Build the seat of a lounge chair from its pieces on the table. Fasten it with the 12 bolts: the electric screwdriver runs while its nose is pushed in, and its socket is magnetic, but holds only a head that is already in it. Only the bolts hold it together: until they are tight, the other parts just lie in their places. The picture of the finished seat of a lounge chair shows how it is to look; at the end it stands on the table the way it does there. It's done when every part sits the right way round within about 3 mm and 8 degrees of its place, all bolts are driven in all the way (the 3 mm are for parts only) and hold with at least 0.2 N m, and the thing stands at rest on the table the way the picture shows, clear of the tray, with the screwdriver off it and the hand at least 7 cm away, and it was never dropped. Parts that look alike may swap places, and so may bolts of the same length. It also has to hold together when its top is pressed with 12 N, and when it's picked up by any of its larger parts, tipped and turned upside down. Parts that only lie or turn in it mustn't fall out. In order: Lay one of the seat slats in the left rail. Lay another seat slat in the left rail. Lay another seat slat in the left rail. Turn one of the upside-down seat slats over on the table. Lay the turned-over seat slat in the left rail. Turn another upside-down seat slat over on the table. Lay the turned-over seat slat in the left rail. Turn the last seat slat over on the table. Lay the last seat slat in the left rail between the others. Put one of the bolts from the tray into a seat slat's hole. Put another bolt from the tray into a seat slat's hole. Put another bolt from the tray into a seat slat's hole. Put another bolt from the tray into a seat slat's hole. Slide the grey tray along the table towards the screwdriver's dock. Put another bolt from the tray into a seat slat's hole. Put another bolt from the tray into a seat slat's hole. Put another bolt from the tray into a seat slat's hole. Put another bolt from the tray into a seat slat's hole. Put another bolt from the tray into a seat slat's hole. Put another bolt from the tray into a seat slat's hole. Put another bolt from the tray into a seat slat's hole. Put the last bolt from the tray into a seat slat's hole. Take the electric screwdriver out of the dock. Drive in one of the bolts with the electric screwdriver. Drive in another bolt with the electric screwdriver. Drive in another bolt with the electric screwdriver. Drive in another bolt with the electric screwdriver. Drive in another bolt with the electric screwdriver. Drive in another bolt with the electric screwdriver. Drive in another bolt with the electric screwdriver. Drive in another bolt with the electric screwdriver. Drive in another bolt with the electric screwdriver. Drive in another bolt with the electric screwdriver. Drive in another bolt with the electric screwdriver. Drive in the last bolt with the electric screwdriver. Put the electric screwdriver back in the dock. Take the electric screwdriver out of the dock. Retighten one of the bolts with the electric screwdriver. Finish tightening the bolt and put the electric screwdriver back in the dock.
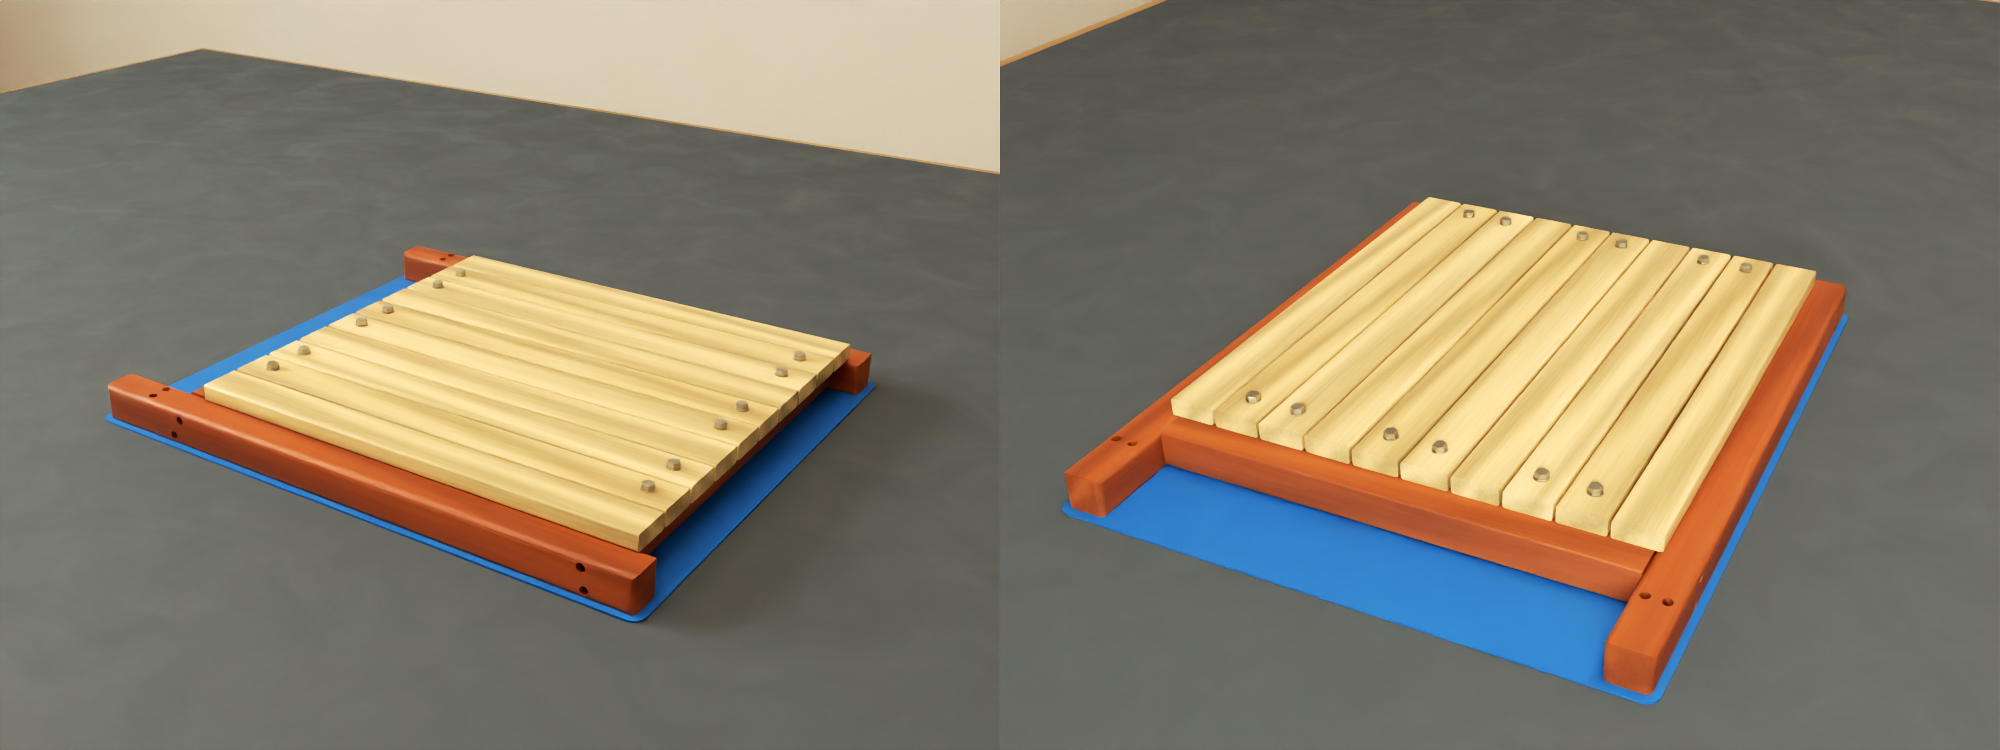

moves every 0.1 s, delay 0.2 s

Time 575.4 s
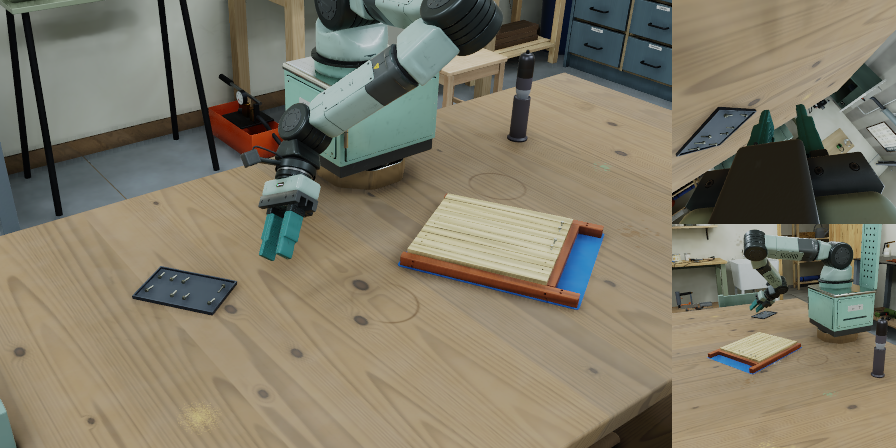C530 R468673528478561424574460446032e545588560

R466509505497493517500
R471511505497494515500
R477513505497495513500
R485513503498497510500
R490511502498498507500
